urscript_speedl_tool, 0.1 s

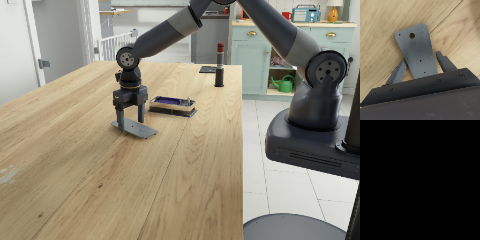R -163 402 955, -4 100 4, 62 -1 78, 78. Base. Camera 429, 0 38 93, 100 0 0

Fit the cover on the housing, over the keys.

speedl(in_tool([-0.001, -0.002, 0.004, 0.00, 0.00, 0.00]), a=5)
rq_move(73)
set_base([0.000, 0.000, 0.00])
